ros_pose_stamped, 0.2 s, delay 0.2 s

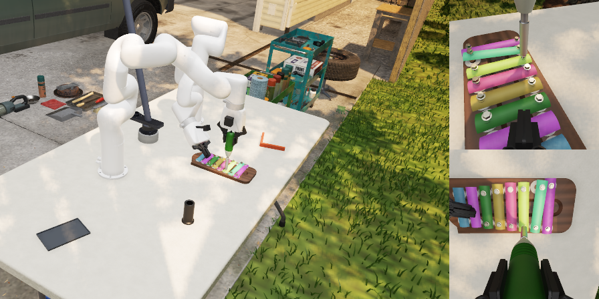R 459 -46 190, 0 2 -100, 100 4 0, 36. L 331 -3 49, 78 -26 -56, -31 -95 1, 0. Camera 1058 -1475 1010, -35 80 -49, 88 46 12
right_pose: {position: {x: 0.4593, y: -0.0457, z: 0.1897}, orientation: {x: -0.694, y: -0.720, z: -0.007, w: 0.006}}
right_gripper: {position: 0.0357}
left_pose: {position: {x: 0.3310, y: -0.0030, z: 0.0487}, orientation: {x: 0.874, y: -0.137, z: 0.460, w: 0.075}}
left_gripper: {position: 0.0000}

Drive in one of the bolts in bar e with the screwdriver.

right_pose: {position: {x: 0.4586, y: -0.0489, z: 0.1897}, orientation: {x: -0.694, y: -0.720, z: -0.013, w: 0.009}}
right_gripper: {position: 0.0256}
left_pose: {position: {x: 0.3303, y: 0.0000, z: 0.0438}, orientation: {x: 0.876, y: -0.138, z: 0.456, w: 0.072}}
left_gripper: {position: 0.0007}
